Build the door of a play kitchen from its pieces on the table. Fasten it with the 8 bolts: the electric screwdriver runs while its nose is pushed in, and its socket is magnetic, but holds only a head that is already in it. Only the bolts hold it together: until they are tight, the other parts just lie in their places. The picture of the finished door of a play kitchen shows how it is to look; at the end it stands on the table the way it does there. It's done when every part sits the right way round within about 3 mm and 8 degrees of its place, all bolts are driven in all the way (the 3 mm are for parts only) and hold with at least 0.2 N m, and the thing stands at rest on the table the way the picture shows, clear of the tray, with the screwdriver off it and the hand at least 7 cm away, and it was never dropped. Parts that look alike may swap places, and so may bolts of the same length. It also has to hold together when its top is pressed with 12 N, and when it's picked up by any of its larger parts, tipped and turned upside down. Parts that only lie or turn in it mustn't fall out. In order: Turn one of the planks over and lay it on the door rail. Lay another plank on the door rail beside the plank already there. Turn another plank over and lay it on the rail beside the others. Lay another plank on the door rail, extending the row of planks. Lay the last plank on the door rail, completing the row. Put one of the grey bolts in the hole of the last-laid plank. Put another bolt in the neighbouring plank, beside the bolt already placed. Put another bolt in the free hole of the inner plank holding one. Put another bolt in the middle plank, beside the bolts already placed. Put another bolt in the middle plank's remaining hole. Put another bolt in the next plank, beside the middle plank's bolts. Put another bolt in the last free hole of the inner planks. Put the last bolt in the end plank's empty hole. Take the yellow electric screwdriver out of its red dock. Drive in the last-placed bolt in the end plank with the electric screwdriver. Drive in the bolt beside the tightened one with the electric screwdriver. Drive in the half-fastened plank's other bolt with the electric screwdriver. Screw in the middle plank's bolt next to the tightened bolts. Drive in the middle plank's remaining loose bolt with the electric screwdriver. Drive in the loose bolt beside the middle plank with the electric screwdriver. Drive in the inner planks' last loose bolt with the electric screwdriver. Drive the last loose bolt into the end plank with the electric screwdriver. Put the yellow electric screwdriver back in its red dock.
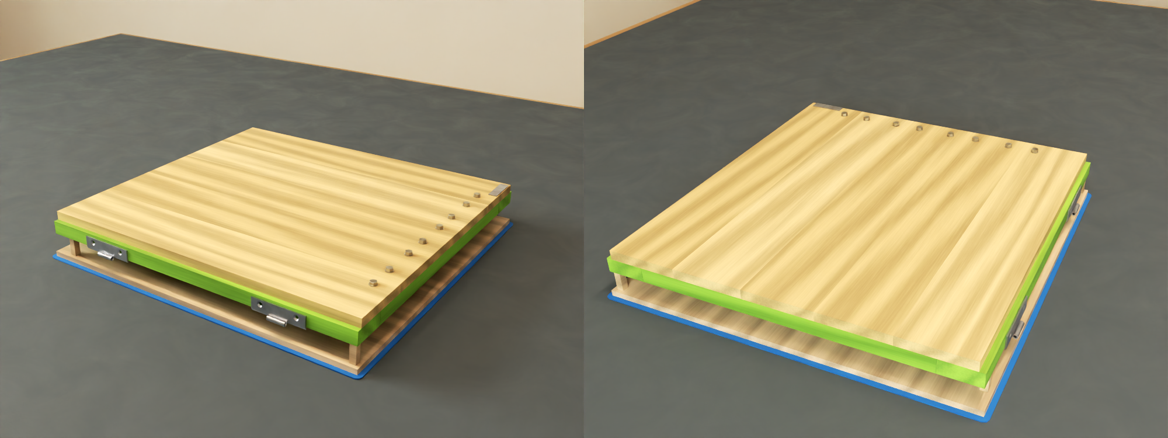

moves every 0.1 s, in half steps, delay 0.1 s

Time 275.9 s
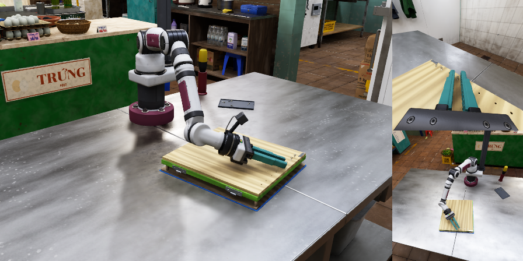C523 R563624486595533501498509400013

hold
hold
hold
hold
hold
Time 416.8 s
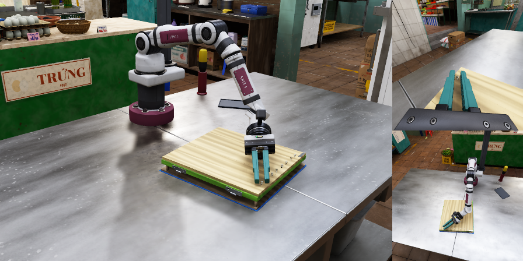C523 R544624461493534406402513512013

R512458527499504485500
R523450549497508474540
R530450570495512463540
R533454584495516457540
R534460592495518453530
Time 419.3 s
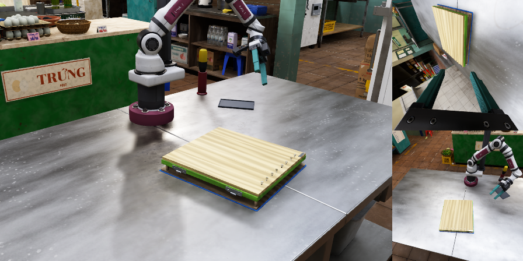C523 R558588583499552415557570542060

R471486607516526462500
R469486605517526464500
R468488604515528467500
R465488602516530468500
R461488602517530470500
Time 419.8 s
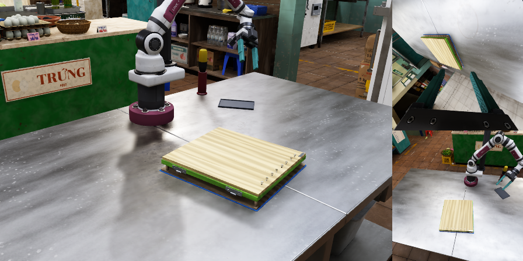C523 R550585610499563423584542533060

R457488603519530472500
R454488605517532472500
R451490604518534474500
R450492602518534479500
R445492599518536480500
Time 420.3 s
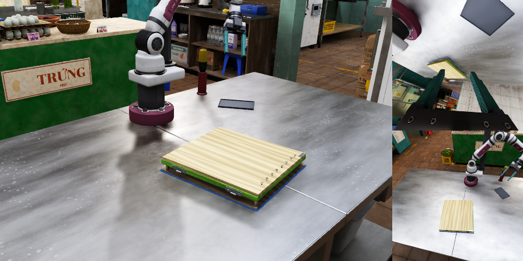C523 R538581636497575434598516513060

R441492599517536483500
R439494595516536486500
R440496592515538488500
R437498589513540489500
R433500589512540491500
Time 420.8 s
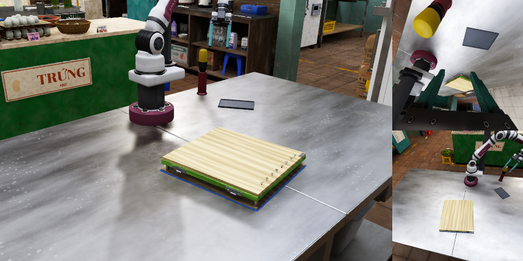C523 R523580661489583446598501482060

R436518579511538496500
R441540567508534499500
R460562542504522500500
R482576520503510501500
R495570504
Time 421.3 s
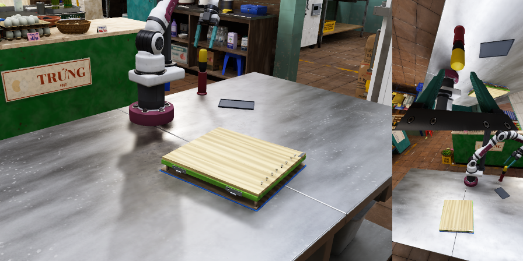C523 R509589677479587455590499457060

R500552500
R501528502
R501510502
hold
hold
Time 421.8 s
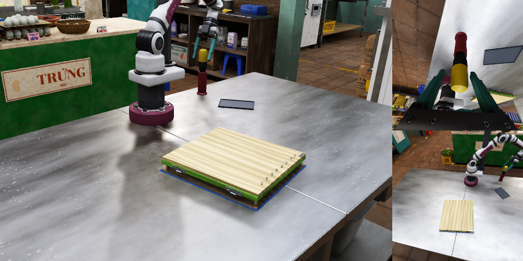C523 R509598677478587456590500457060

R500500500
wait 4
R502500499
R506500498
R508500497500500500460
R506500498500500500460
R502500499500500500460
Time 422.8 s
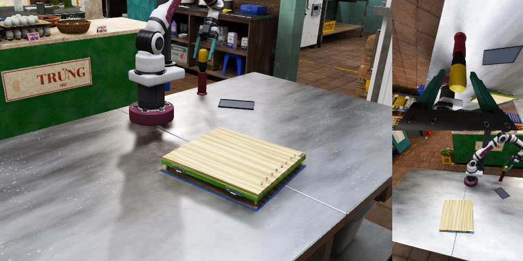C523 R510598676478587456590500457060

R500500500500500500460
R500500500500500500460
hold
hold
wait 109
R500490500
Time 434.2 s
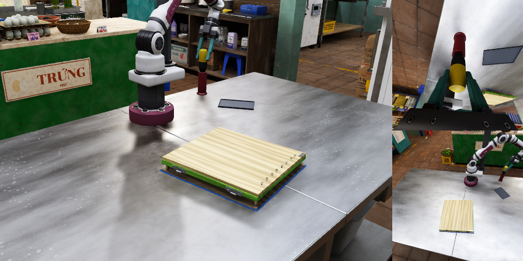C523 R510598676478587456590501456037

R499474498
R500446500
R501418502
R503400501
R502392499
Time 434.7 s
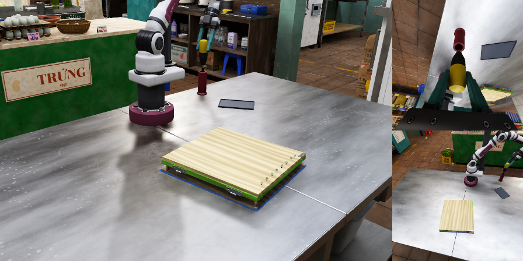C523 R511582676478587456590500457037

R525408493500496500500
R564436483500490500500
R593462470498486501500
R602480460498484501500
R603488451499484498500
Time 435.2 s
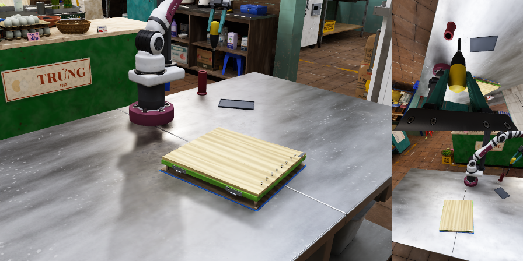C523 R527567671482587454593501464037

R601492443499484498500
R597494439499484498500
R595494435497482499500
R591496430497482499500
R586498428500484500500
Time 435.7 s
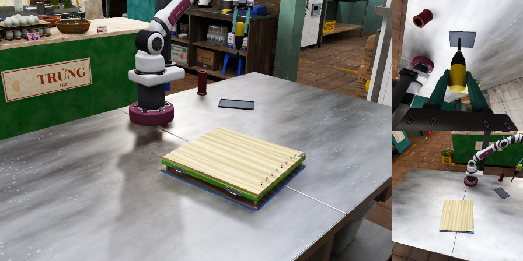C523 R552566655489587452598500478037

R582498423500484500500
R578498416499484498500
R574498411499484498500
R569498410499486498500
R563498406497486499500
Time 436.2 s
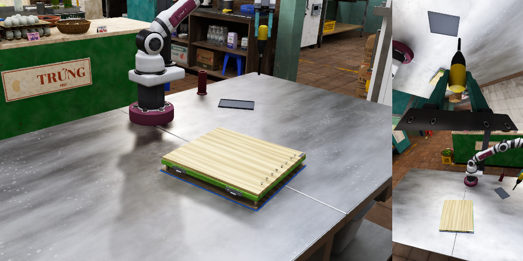C523 R571566633495587452600500491037

R559496401497486499500
R554498399500484500500
R547500397500484500500
R541500397499486498500
R536500397499486498500
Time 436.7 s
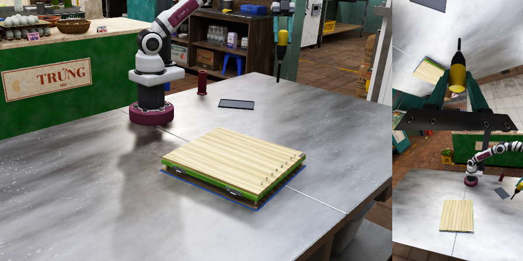C523 R584566607501587451600500503037

R531502395500486500500
R528504391498486501500
R523504389497488499500
R516502387499488498500
R510502388500486500500
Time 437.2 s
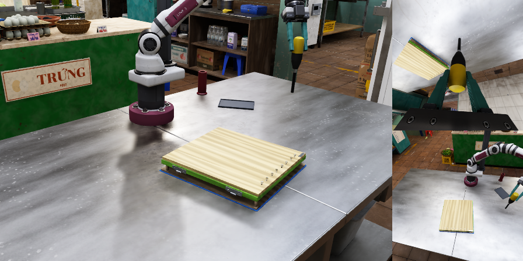C523 R591567579507587451599500514037

R505502387500486500500
R503504386498488501500
R499504383497488499500
R493504383497488499500
R487504385500488500500
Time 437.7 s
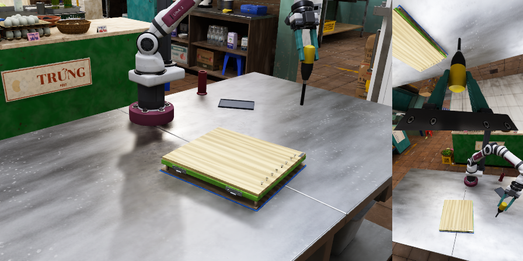C523 R591569550513587452597500525037

R482504387500488500500
R476504389497488499500
R470504392497488499500
R467506395500488500500
R462506397500488500500
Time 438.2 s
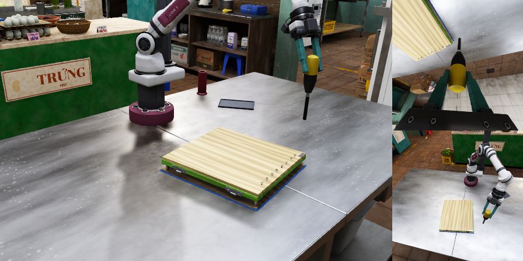C523 R585571522518587454594499535037

R458506398498490501500
R454506400498490501500
R452506400498490501500
R447508402498488501500
R441508405498490501500
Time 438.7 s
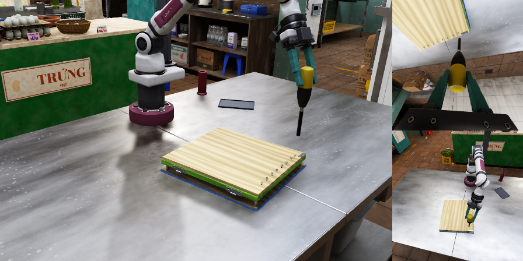C523 R573573496522587456590500545037

R440508407499490498500
R439510410499490498500
R435512411498490501500
R432516414498490501500
R431522423498490501500
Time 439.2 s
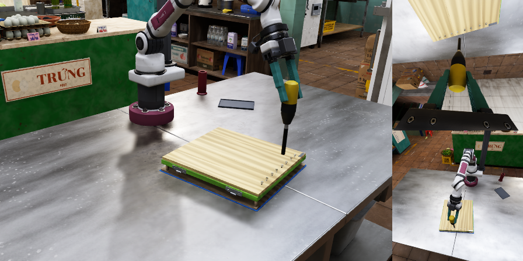C523 R557576473527587458585500553037

R433528433498492501500
R447530449498494501500
R469530469
R486522486
hold
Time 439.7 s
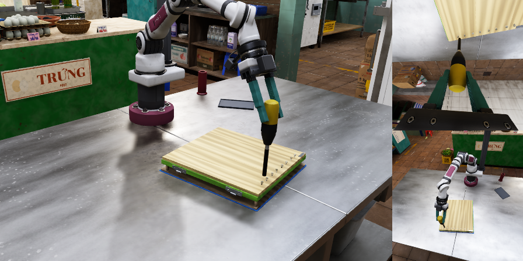C523 R546584462528587459582500557037

hold
hold
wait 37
R497502499
R494506496
R494506496
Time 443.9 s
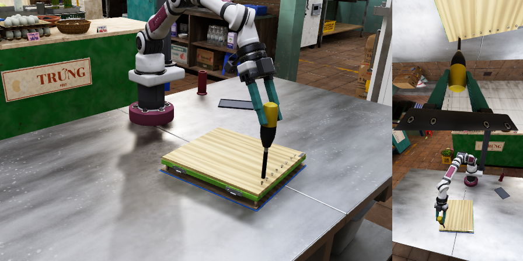C523 R545585461528587459582500557037

R497502499
hold
hold
R500498500
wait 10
R500500500
R500504500
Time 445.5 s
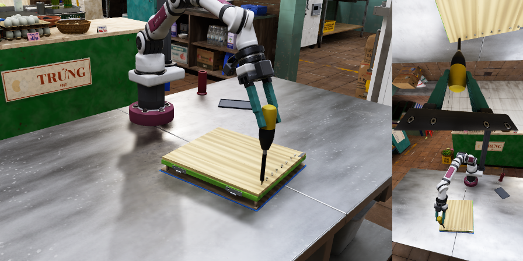C523 R545585461528587459582500557037

R501506502
R501506502
R500504500
R500506500
R500508500
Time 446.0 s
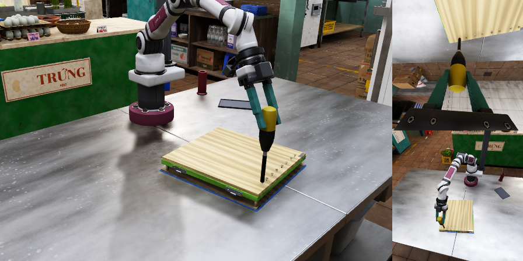C523 R545587461528586459582500557037

R500508500
hold
hold
hold
hold
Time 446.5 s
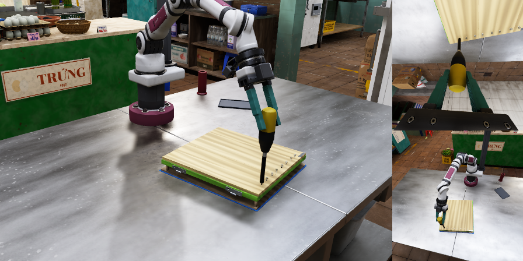C523 R545587461528587459582500557037

hold
hold
hold
hold
hold
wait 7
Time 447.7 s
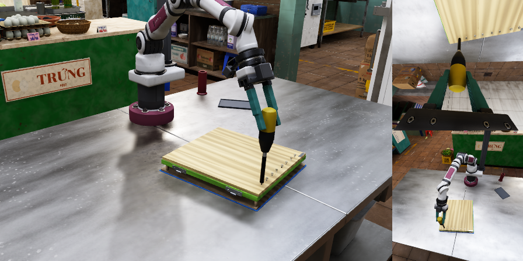C523 R545587461528587459582500557037

hold
hold
hold
hold
hold
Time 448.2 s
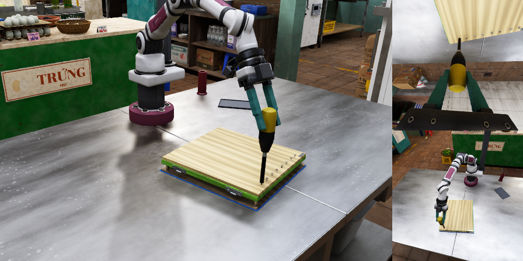C523 R545587461528587459582500557037

hold
hold
hold
hold
hold
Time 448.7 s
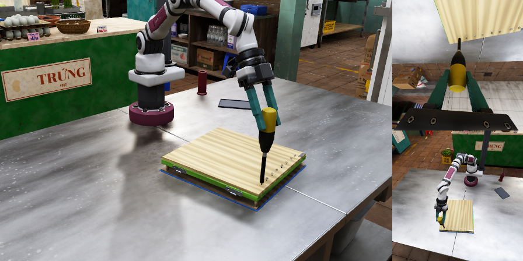C523 R545587461528587459582500557037

hold
hold
hold
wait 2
R500504500
R500508500
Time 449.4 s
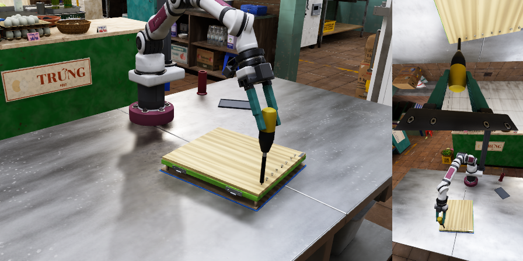C523 R545587461528587459582500557037

hold
R499510498
R499510498
R500510500
R502510499
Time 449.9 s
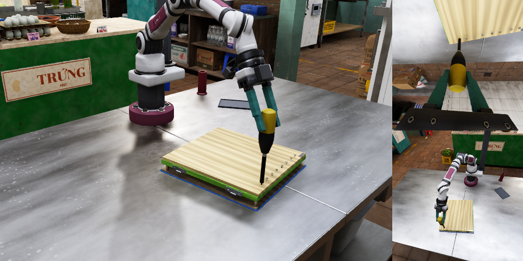C523 R545588461528587459582500557037

R502512499
hold
hold
R499512498
hold
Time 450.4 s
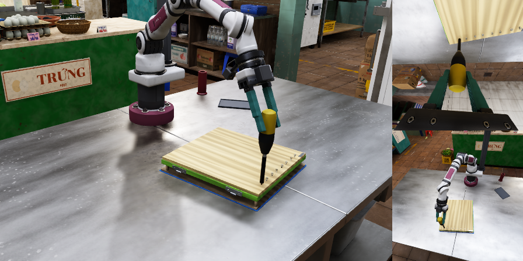C523 R545588461528587459582500557037

R500512500
hold
R502514499
hold
hold
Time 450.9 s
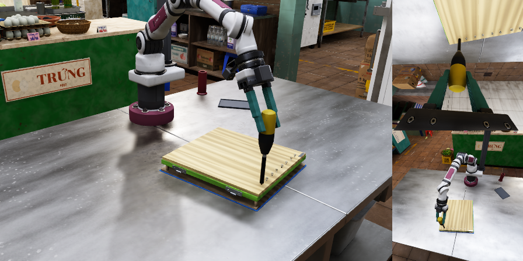C523 R545589461528587459582500557037

R499512498
hold
hold
R502512499
hold
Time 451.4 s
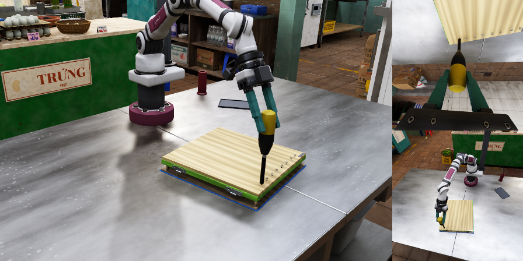C523 R545589461528587459582500557037

hold
hold
R499512498
hold
hold
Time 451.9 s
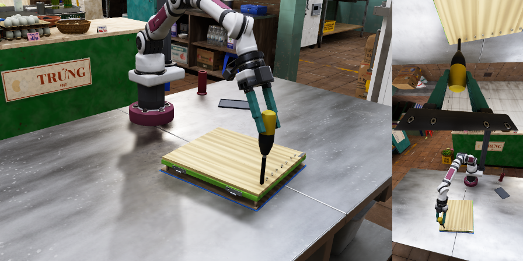C523 R545589461528587459582500557037

R502514499
hold
hold
hold
hold
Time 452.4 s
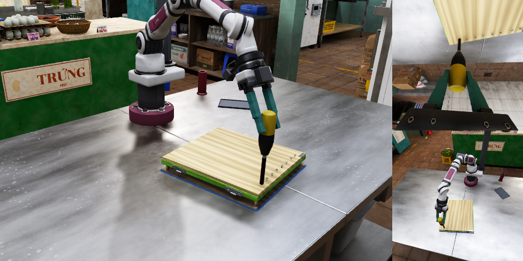C523 R545589461528587459582500557037

hold
hold
hold
hold
R499512498
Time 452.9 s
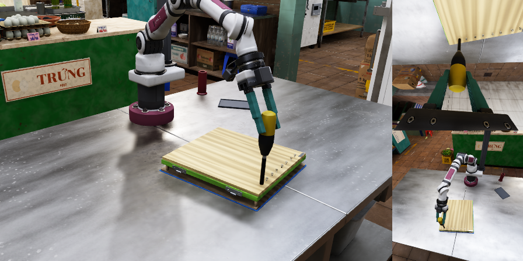C523 R545589461528587459582500557037

hold
R500514500
hold
R502512499
hold
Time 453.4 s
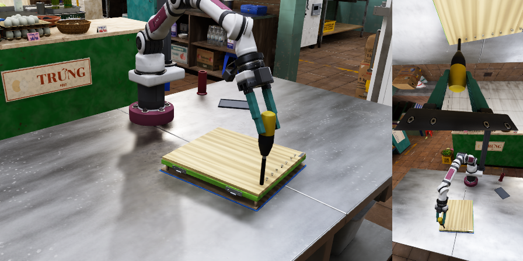C523 R545589461528586459582500557037

hold
hold
hold
hold
hold
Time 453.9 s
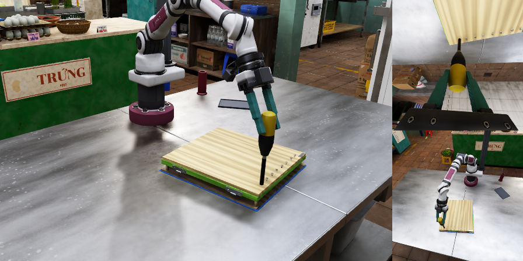C523 R545589461528587459582500557037

hold
hold
hold
hold
hold
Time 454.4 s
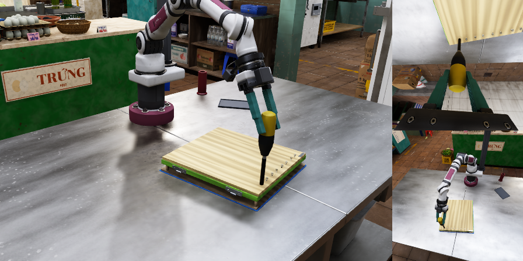C523 R545589461528587459582500557037

hold
hold
R499506498
R499492498
R503480501
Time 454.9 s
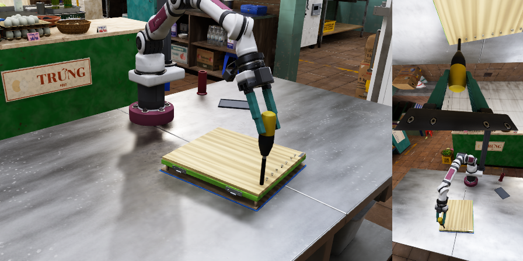C523 R545589461528587459582500557037

R506480504
R509478512
R513488519
R517494522
R514498516502500499500
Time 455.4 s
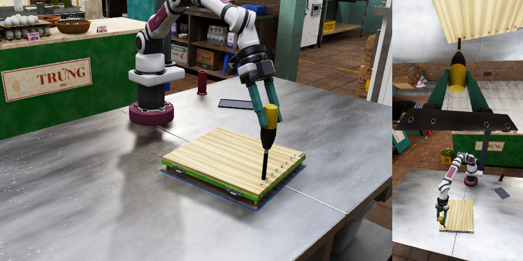C523 R547585464528586458582500557037

R508500510
hold
R501498502
hold
hold
hold
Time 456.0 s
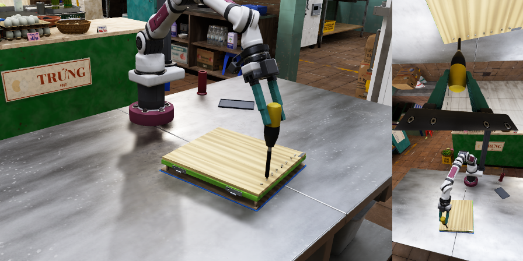C523 R549586466528587459582500557037

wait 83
R500500500
R501502502
R501506502
R500504500
R500504500
R500504500
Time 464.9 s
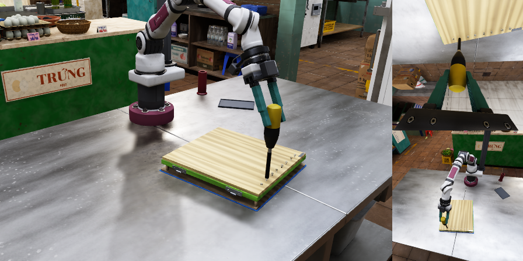C523 R549587466528587459582500557037

R500504500
hold
R500504500
hold
hold
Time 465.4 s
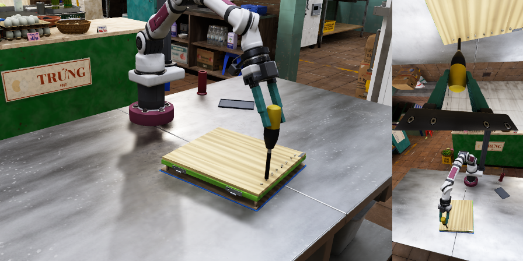C523 R549587466528587459582500557037

hold
hold
hold
hold
hold
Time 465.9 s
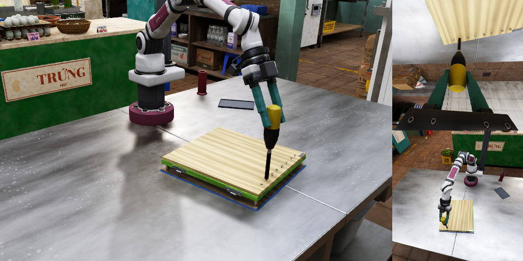C523 R549587466528587459582500557037

hold
hold
hold
R500506500
R500508500
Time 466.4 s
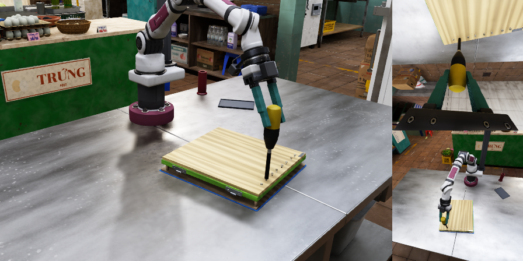C523 R549587466528587459582500557037

R500510500
R500512500
hold
R500510500
R500512500
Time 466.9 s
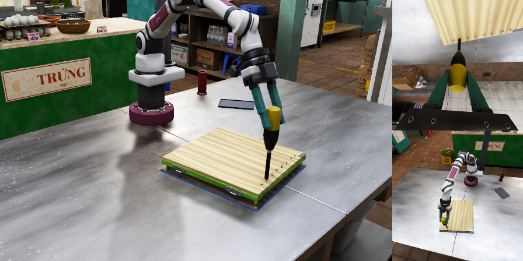C523 R549588466528587459582500557037

hold
R502514499
hold
hold
hold
